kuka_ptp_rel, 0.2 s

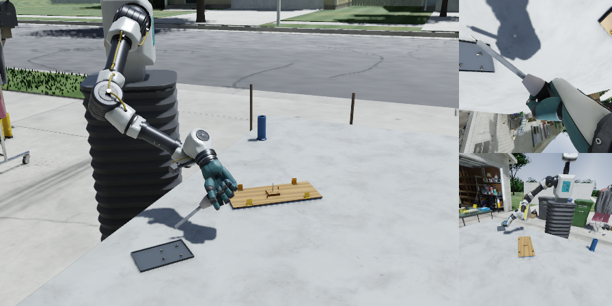R joints -25 50 82 -16 -47 -41, 275 -708 127, 9 -99 -6, 49 9 -87, 0, tips 35 63 103, 20 37 68, 6 35 69, -9 32 64, -22 32 60. Torso joints 430. Base. Camera 208 -1821 692, 8 93 -35, 100 -9 -1

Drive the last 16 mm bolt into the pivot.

PTP_REL {A1 0.65, A2 -1.74, A3 4.45, A4 -4.41, A5 -0.52, A6 6.32}
